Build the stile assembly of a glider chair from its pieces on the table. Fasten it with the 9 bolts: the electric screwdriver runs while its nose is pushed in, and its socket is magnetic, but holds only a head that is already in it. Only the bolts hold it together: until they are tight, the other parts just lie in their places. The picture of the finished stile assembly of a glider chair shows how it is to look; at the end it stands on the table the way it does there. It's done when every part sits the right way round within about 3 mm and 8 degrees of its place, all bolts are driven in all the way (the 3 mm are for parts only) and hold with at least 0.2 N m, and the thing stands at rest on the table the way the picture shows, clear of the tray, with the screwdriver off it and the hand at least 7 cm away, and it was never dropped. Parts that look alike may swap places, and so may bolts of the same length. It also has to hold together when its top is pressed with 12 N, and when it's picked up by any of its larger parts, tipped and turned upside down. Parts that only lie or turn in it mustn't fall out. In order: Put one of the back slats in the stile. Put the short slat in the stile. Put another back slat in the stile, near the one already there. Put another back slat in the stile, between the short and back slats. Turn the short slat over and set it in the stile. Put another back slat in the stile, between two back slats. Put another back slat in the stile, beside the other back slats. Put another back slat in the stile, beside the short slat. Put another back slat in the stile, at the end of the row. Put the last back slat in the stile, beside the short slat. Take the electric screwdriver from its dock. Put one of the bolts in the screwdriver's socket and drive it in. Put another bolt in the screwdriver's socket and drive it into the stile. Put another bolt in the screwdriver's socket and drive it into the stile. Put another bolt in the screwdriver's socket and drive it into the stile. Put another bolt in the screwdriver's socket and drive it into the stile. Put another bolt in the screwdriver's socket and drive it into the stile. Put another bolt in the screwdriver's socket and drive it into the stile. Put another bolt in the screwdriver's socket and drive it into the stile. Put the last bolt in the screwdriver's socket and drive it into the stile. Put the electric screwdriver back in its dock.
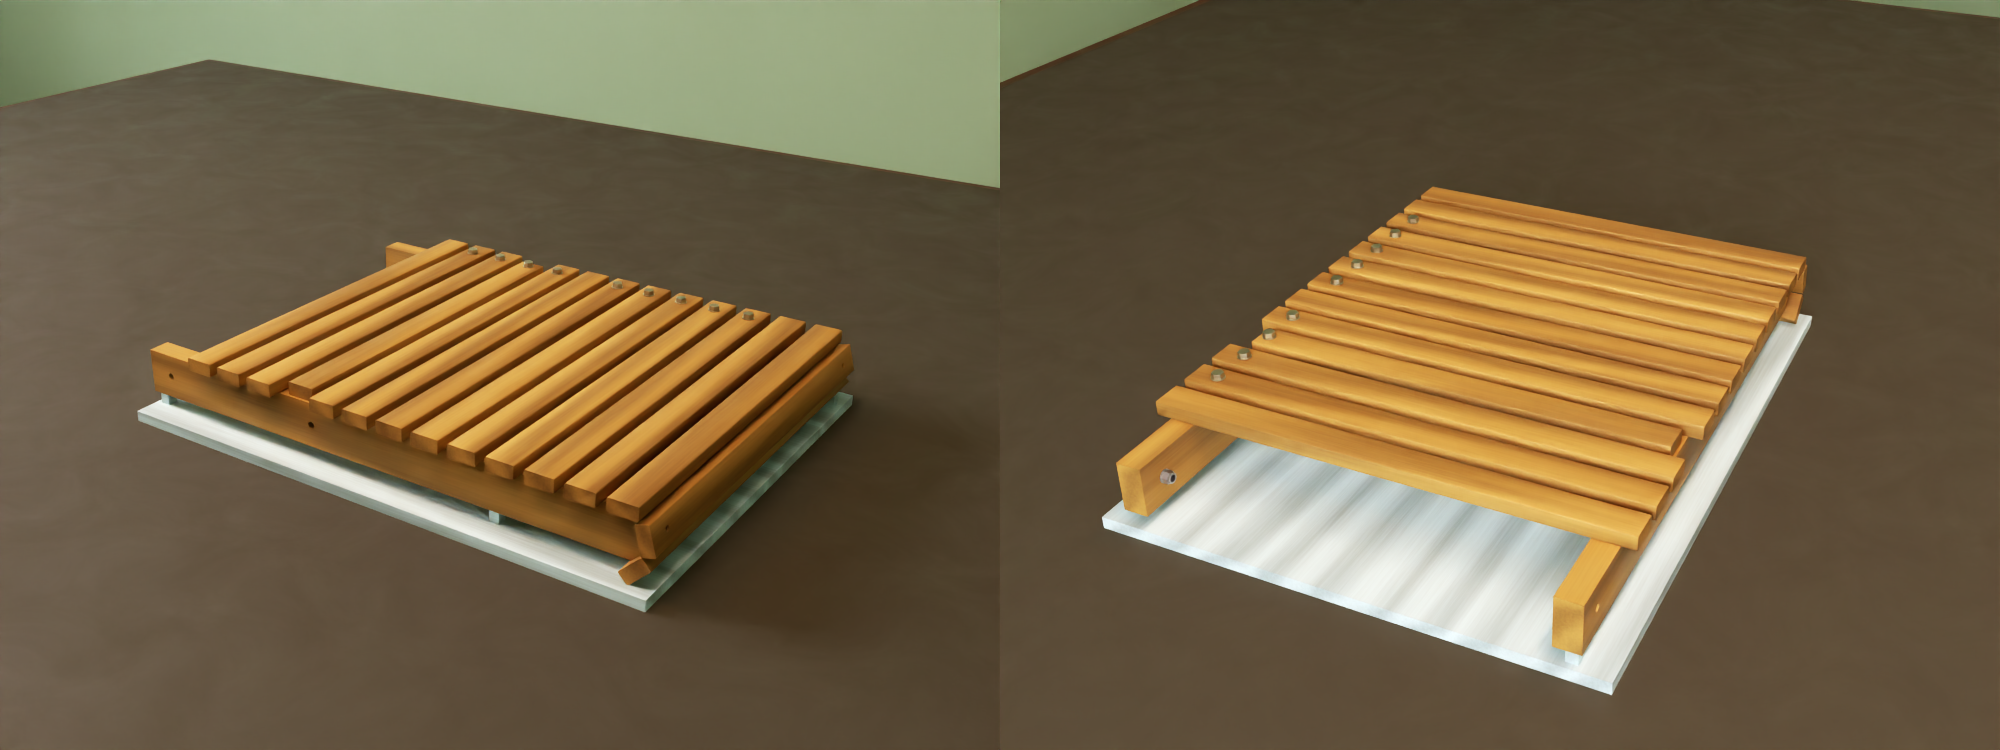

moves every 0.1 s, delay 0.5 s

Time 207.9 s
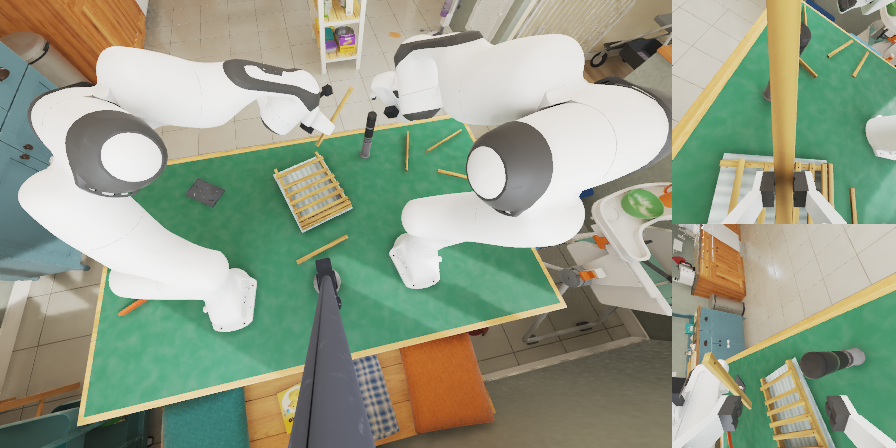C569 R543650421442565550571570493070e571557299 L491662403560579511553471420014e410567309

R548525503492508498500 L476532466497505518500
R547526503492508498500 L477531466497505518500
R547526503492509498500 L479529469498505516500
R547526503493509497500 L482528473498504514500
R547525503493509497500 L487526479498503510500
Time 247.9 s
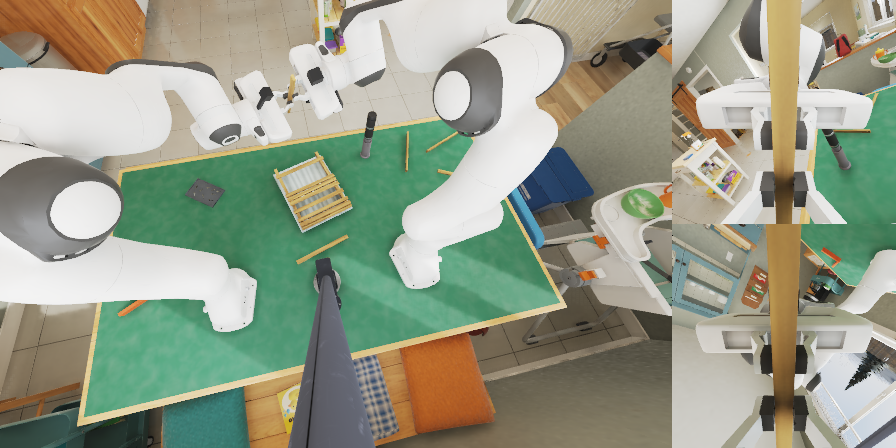C569 R466620400415500448546550426014e565563337 L464627403585500552546550427015e405557283

L493500495
L486500491
L479500488
L474500486
L469500487
R500501500501500500500 L465500489
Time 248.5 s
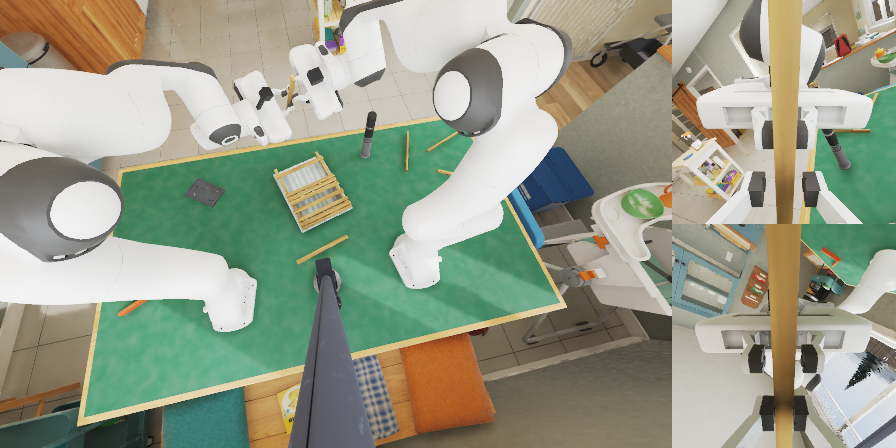C569 R466620399415500447546550426014e565563337 L463627403585500553546550427030e405557282

R500503500503500500500 L465500492
R500506499506499500500 L468500493
R500509498510499500500 L477500495
R500512498514499500500 L486500497
R501515498517498500500 L494501499
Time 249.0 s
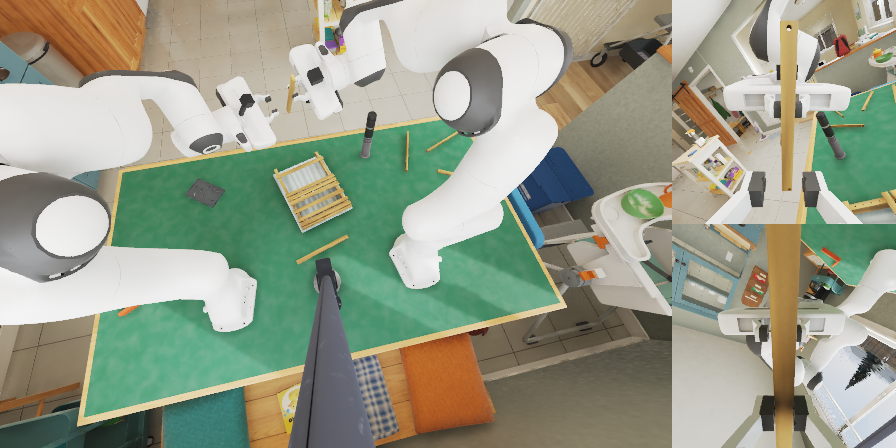C569 R466620400415501447546550426014e565563337 L449627396585500553546550427030e403557273

R501517497518497499500 L498500500
R501518497519497499500
R500518497519497500500
R500518497519497500500
R501517497519496499500
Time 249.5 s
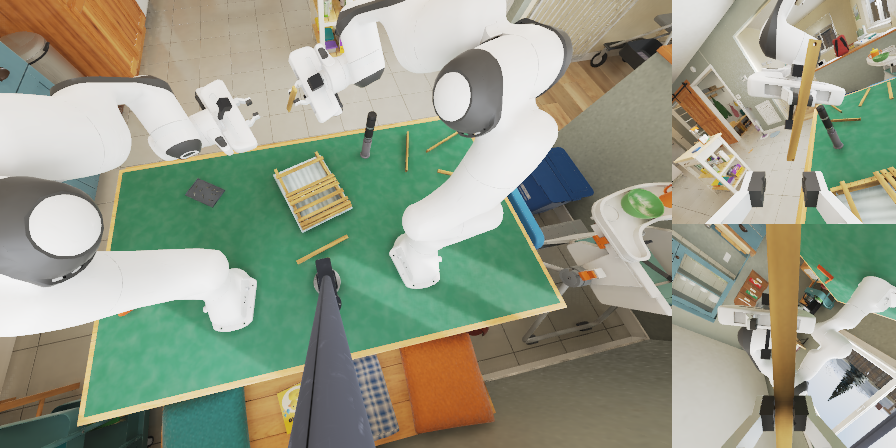C569 R466625399416511447547564440014e565562336 L438627394585500553546550427030e402556271

R501517497519495499500
R500518497518495499500
R500518497517494499500
R501517497518494499500
R502517498518493499500
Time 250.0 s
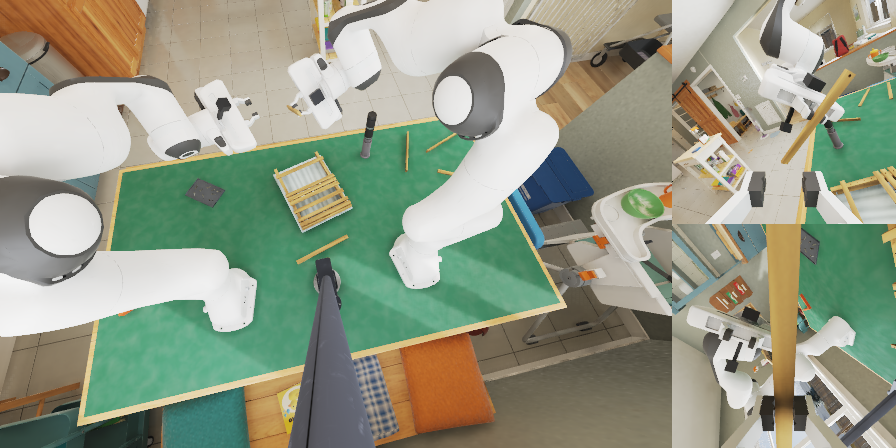C569 R467635397420530449550581469014e564562334 L438627394585500553546550427030e402556271

R501517498517493499500
R501518498517492499500
R501518496517491499500
R501518497517491498500
R501517497516491498500
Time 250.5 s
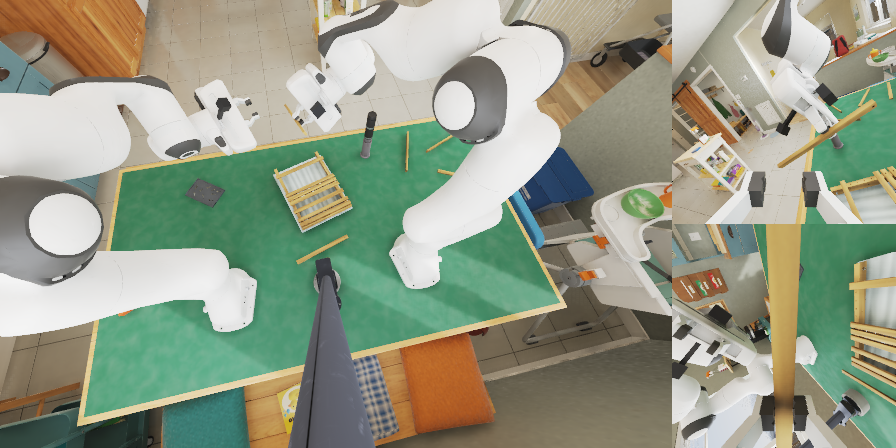C569 R467644396426547453552585503014e563561332 L438627394585500553546550427030e402556271

R501517497516490498500
R501517497516489498500
R501517498515489497500
R501517498515489497500
R501517497514488497500
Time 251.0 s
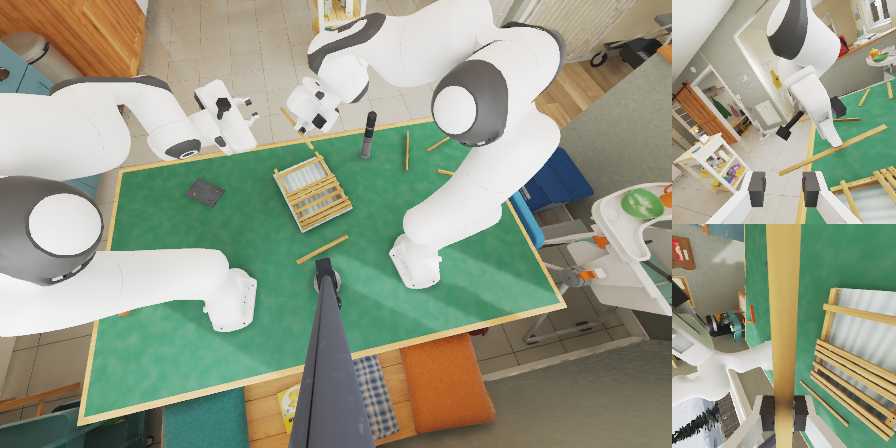C569 R468654394435563458550578538014e562561332 L438627394585500553546550427030e402556271

R501517497514488497500
R501517497514488497500
R501517497513487497500
R502517498513486496500
R502518498512486496500
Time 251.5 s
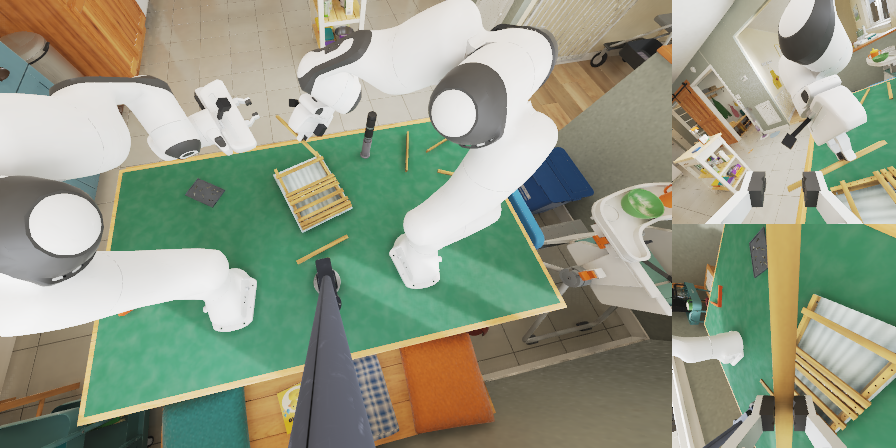C569 R468663393446577465542560568014e560562332 L438627394585500553546550427030e402556271

R501517497512486496500
R502517497512486495500
R502516497511486495500
R502517497510485495500
R502517497510485495500
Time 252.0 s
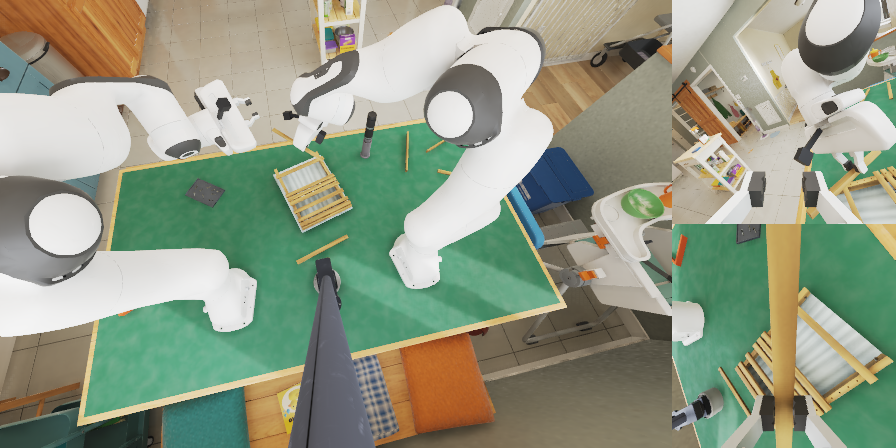C569 R469672392459587473525539589014e557563333 L438627394585500553546550427030e402556271

R501517498510485494500
R501517497509485494500
R501517497508484494500
R501516497508484494500
R502517497508484493500
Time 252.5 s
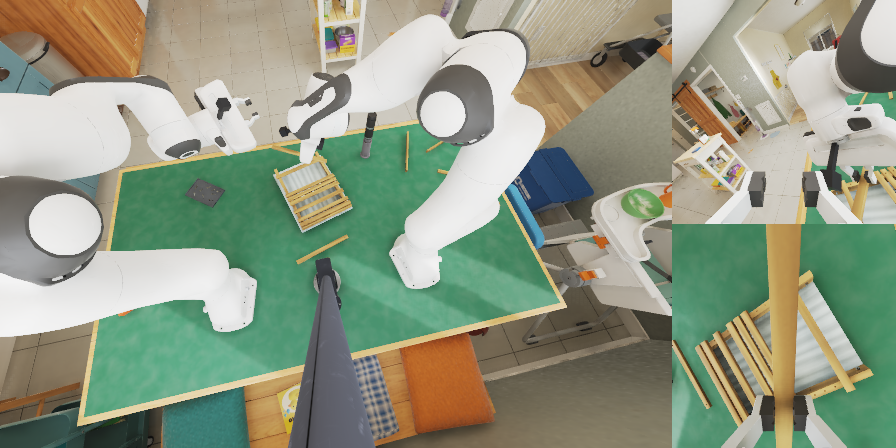C569 R470681391473595482501519598014e555565335 L438627394585500553546550427030e402556271

R501517497507485493500
R501519498507486493500
R501520499506488495500
R501521498504490496500
R501523499502494497500
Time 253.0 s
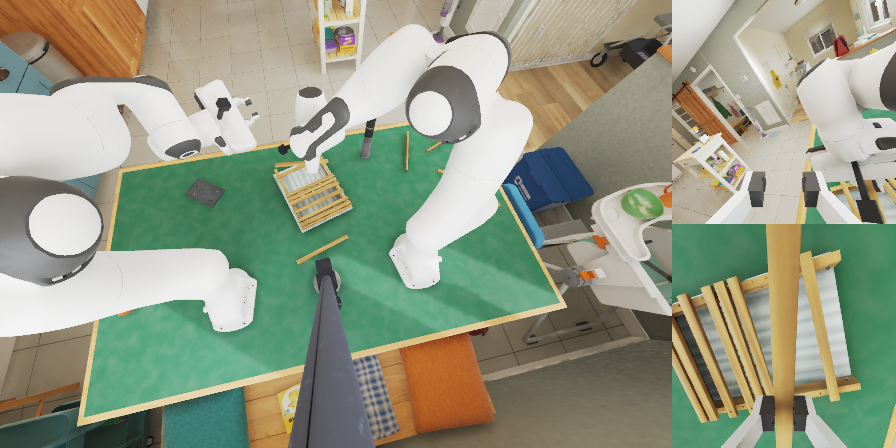C569 R471690389489599492473505596014e550567339 L438627394585500553546550427030e402556271

R500524500
R500520500
R500514500
hold
hold
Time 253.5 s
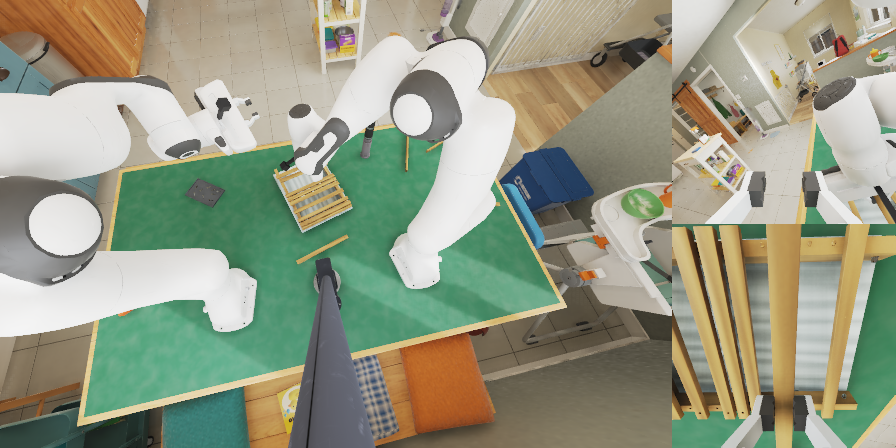C569 R471701388499600499454500589014e545572343 L438627394585500553546550427030e402556271

R500499500
hold
R500500500
hold
hold
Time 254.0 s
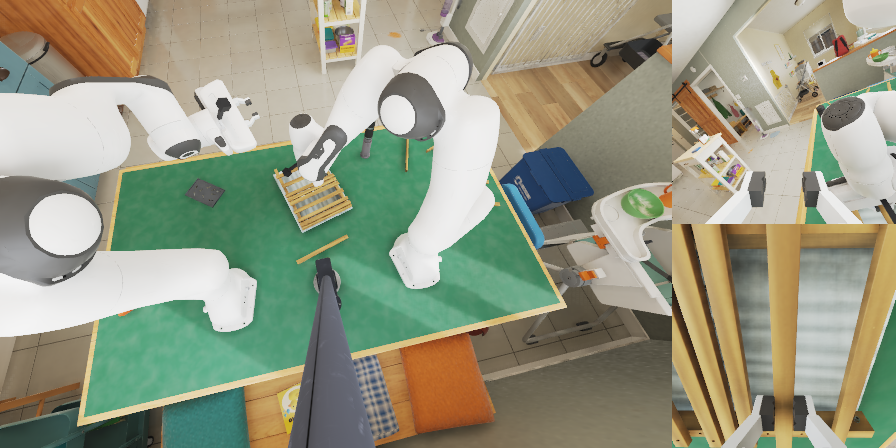C569 R471708388499600499454500589014e542575346 L438627394585500553546550427030e402557271

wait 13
R500502500501499500500
R500505501
R500506500
R500505501
R500503500
R501503500
hold
R500501500
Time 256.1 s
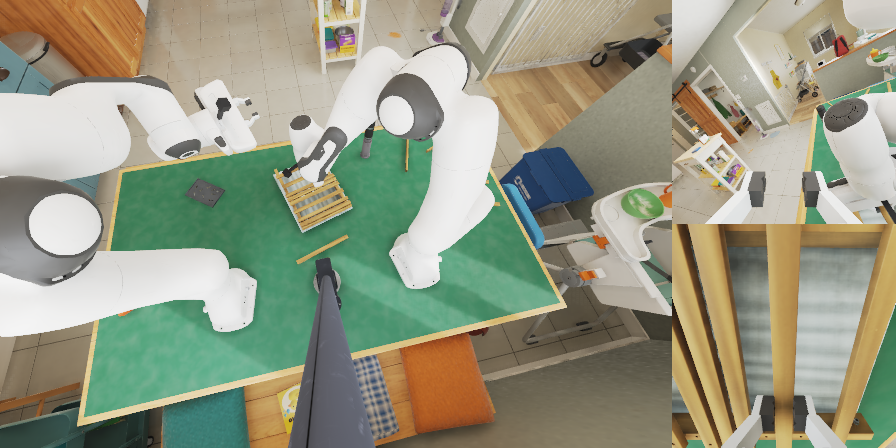C569 R471709388499600500453500588014e541576347 L438627394585500553546550427030e402556271

hold
hold
hold
hold
hold
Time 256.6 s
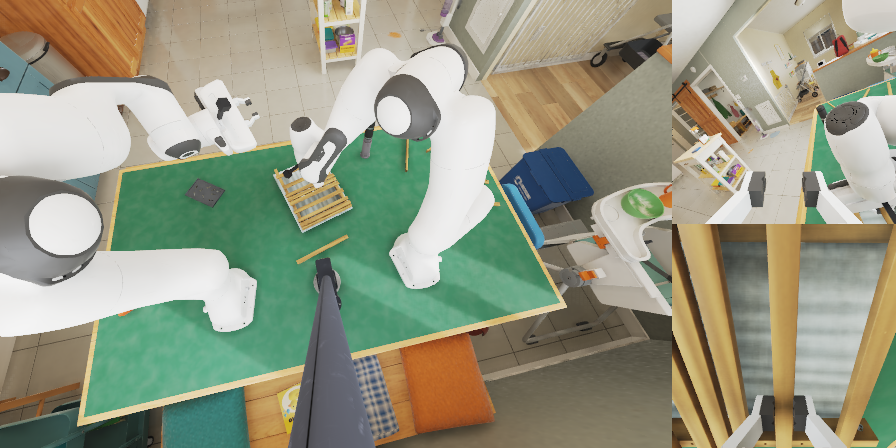C569 R471710388499600500453500588014e540576347 L438627394585500553546550427030e402556271

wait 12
R500501500
R500502500
R500503500
hold
hold
hold
hold
hold
R500500500500500500515
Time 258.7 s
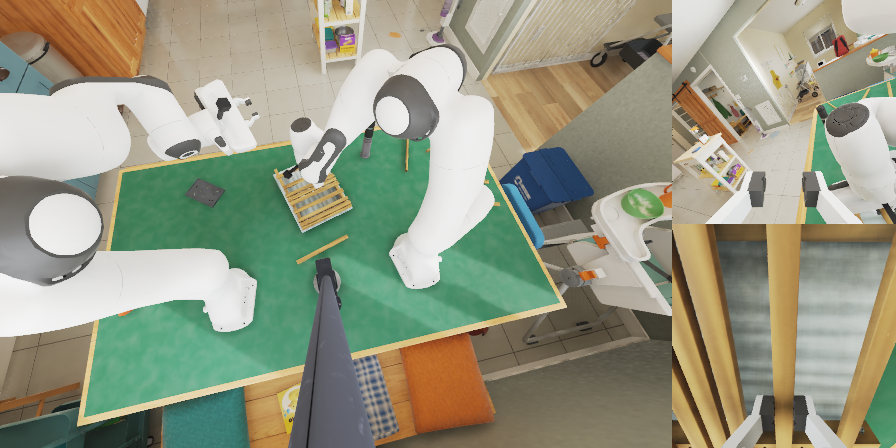C569 R471711388499600500453500588014e540577348 L438627394585500553546550427030e402556271

R500500500500500500505
hold
hold
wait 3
R500496500
R500492500500500500515
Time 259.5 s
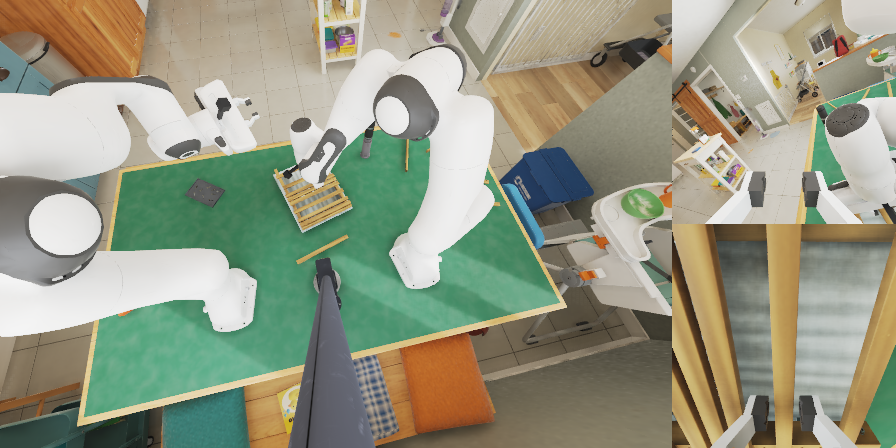C569 R471711388499600500453500588019e540577348 L438627394585500553546550427030e402556271

R501487501
R503484501
R503479502
R503476501
R503480501
R502486501
R501494501
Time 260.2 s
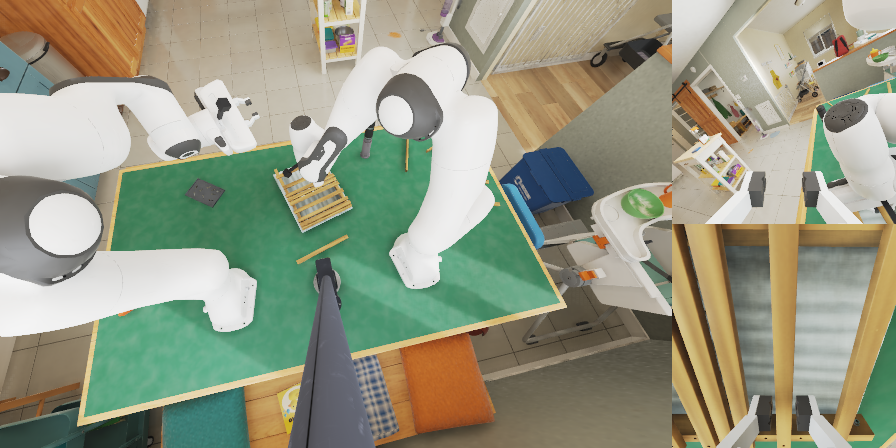C569 R472707388499600500453499588029e543574345 L438627394585500553546550427030e402556271

hold
hold
R500500500
hold
hold
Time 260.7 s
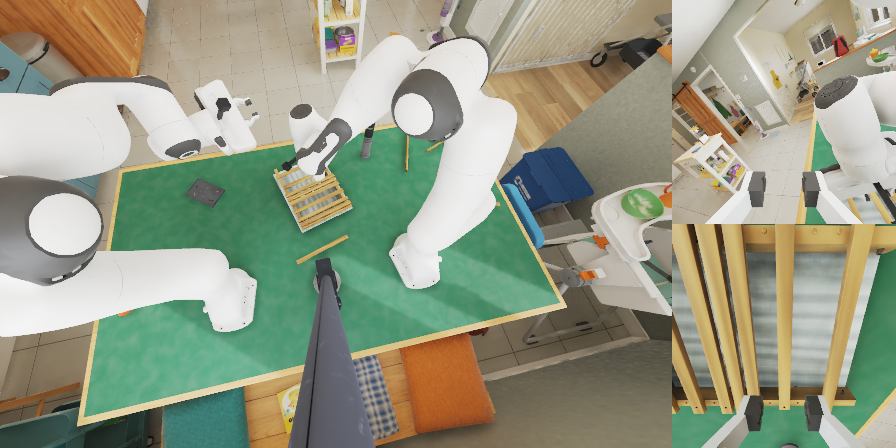C569 R473698389499600500453499588034e547570341 L438627394585500553546550427030e402556271

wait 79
R501499501500500500536
R505496506499499500500
R510492512
R516486521499500499500
R521482528499500499500
R526478535498500499500
R529477537497499498500
R530475538498499498500
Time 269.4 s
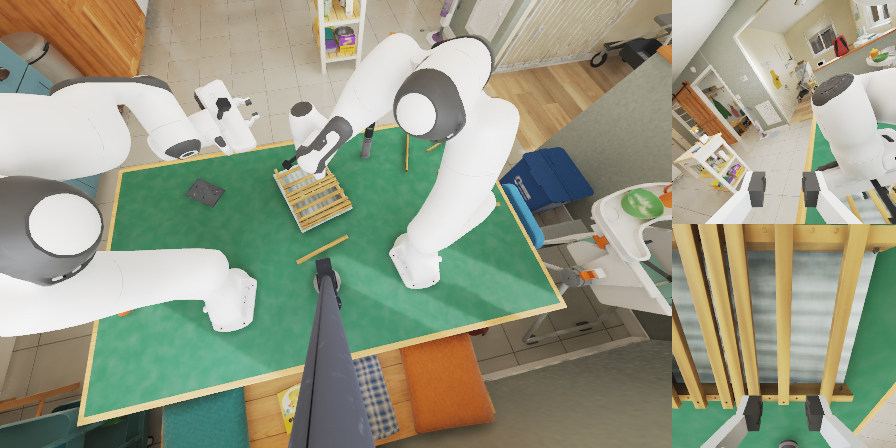C569 R475697391499600499452500588050e548569341 L438627394585500553546550427030e402556271

R531476537498500498500
R532477536498500498500
R534478536498499498500
R535480535498499498500
R536481535498500498500
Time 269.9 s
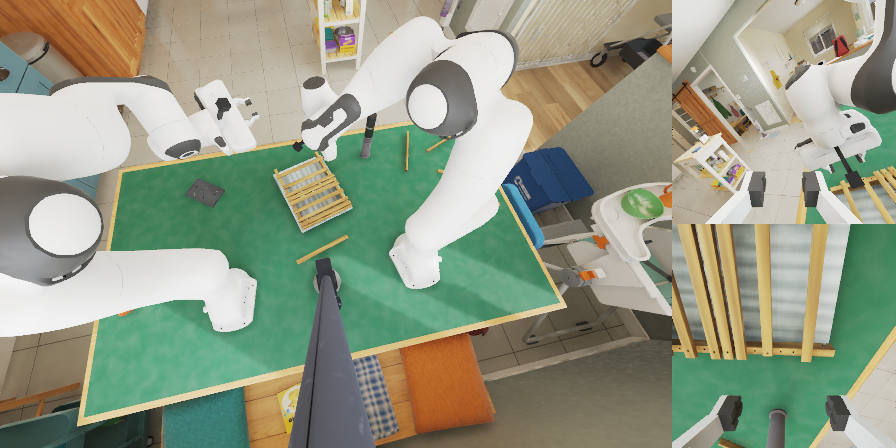C569 R487686407502600496451504587070e555566341 L438627394585500553546550427030e402556271

R537483534497500498500
R539485534497499498500
R540487532498499498500
R542488531498499498500
R543490529497499498500
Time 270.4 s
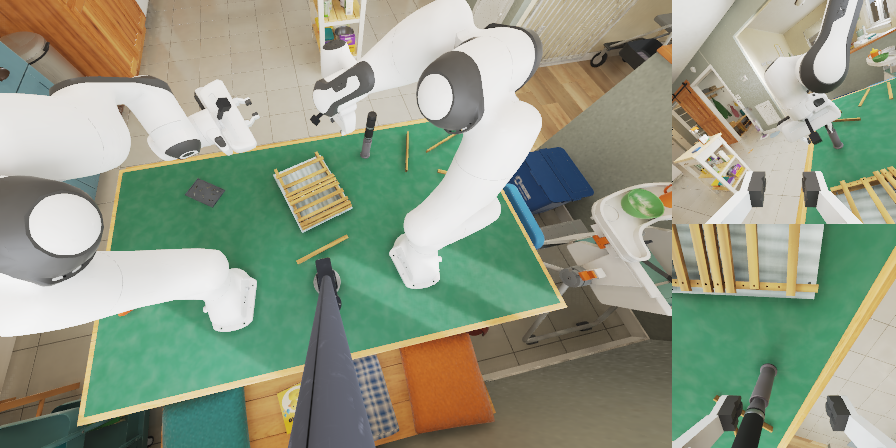C569 R505674426505600492450509586070e561566343 L438627394585500553546550427030e402556271

R545492528497500498500
R546495527498500498500
R548498525498499498500
R548501523497499498500
R548504522497499498500
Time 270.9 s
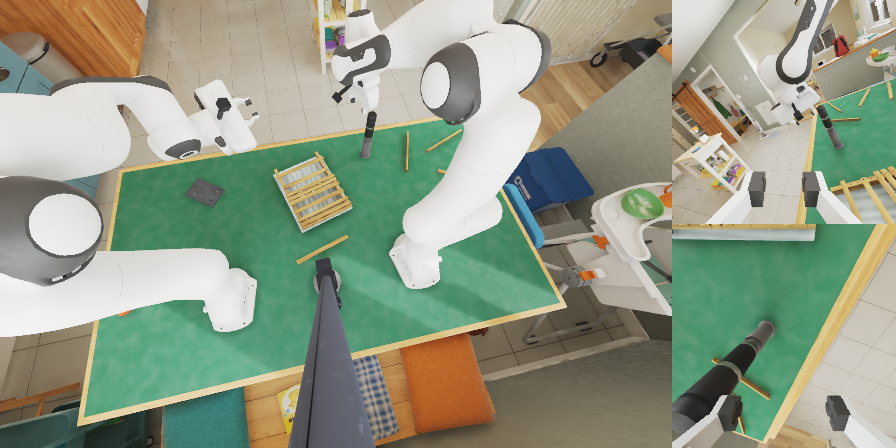C569 R526667444508599488449515584070e565568349 L438627394585500553546550427030e402556271

R549508519497499498500
R550510516497499498500
R551512513497499498500
R549515511497499498500
R549518508498499498500
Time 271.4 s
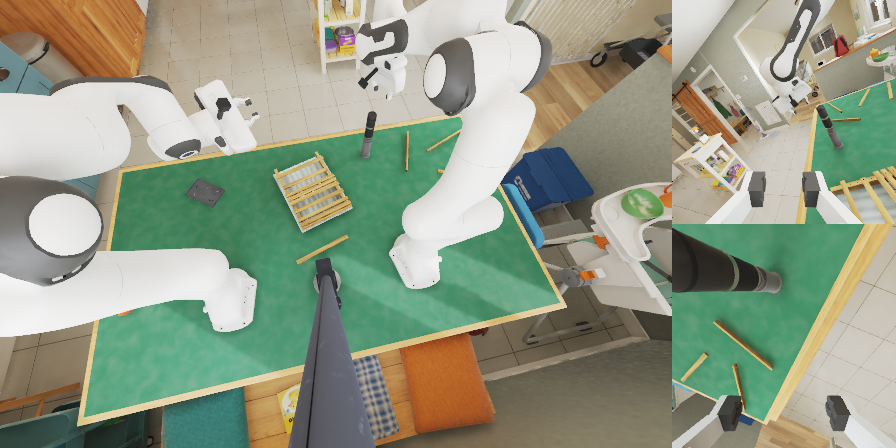C569 R552665457511598482448521583070e570573357 L438627394585500553546550427030e402556271

R550520505498500497500
R549522503498500498500
R547524501497499498500
R548525499497499498500
R546526498498499498500
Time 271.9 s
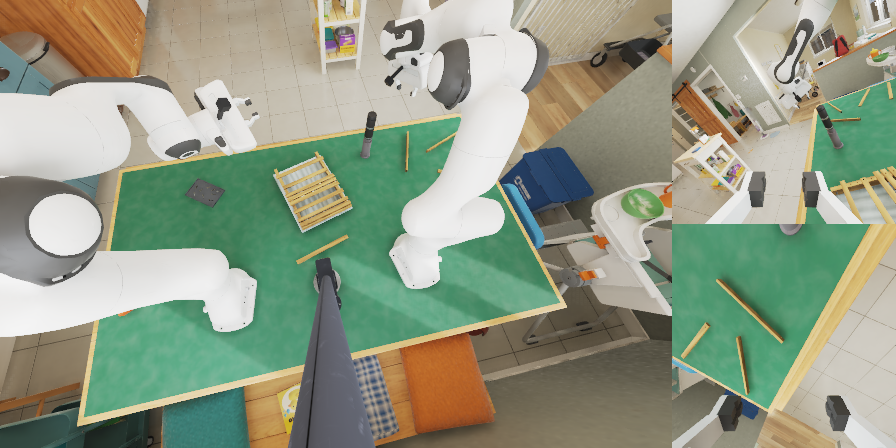C569 R578672465515596477446527580070e576580365 L438627394585500553546550427030e402556271

R546528496498499498500
R544530494498499498500
R542529495498499498500
R538527496
R528526497499500499500
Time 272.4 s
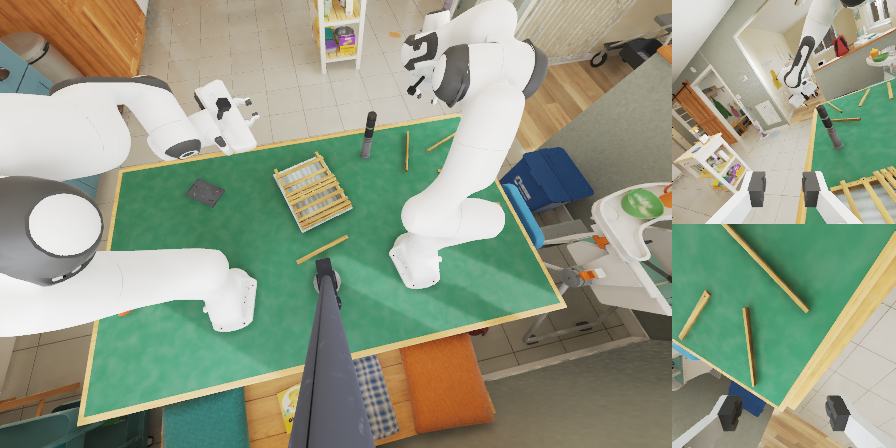C569 R604684465519594472446533578070e584587371 L438627394585500553546550427030e402556271

R517525498499500499500
R507520499
R502514499
R500506500
hold
